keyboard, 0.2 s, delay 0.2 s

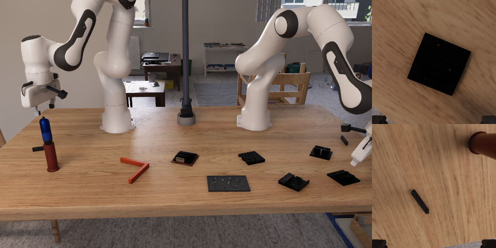R -578 417 1174, 0 100 -2, -21 -1 -98, 80. L 610 522 946, -23 94 25, 73 0 68, 80. Camera 631, 0 38 92, 100 0 0

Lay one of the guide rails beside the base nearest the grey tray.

R> a17 f31 w10 e15 j1
